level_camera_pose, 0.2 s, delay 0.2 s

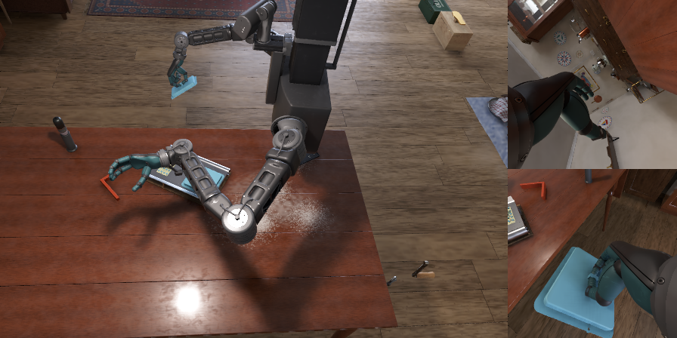R -259 1302 1468, 46 83 -31, -88 40 -25, 0, tips 18 35 106, 19 54 108, 6 45 64, -10 42 58. L -346 1058 704, -45 1 -89, 89 0 -45, 75, tips 15 -2 125, 21 -92 126, 4 -92 126, -13 -93 122. Base. Camera 1419, 6 80 59, 100 -8 0
R435825617546583469412540475000t500500500i500500500m500500500r500500500 L414765426455501411589500455075t500500500i500500500m500500500r500500500 B500500500

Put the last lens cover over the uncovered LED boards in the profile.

R435825594559576473419555480000t500504499i501495497r500499500 L414764426455501411589500455075t500499499
